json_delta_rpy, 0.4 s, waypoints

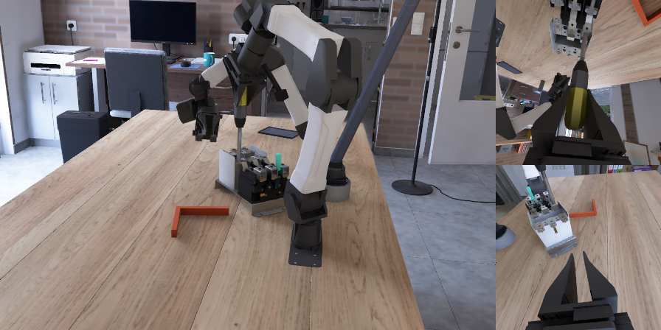R 370 -110 891, -21 88 -42, 96 27 9, 17. L 243 88 1030, 39 -45 -80, 76 65 1, 30. Camera 65 1336 1302, 12 -94 -33, -99 -14 3

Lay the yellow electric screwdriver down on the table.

{"right": {"position": {"x": 0.0, "y": 0.0, "z": -0.1}, "rotation": {"roll": 0.0, "pitch": 0.0, "yaw": -0.1}}, "left": {"position": {"x": -7.6, "y": 8.9, "z": 17.2}, "rotation": {"roll": -3.0, "pitch": -2.5, "yaw": 0.1}, "grip": 0.27}}
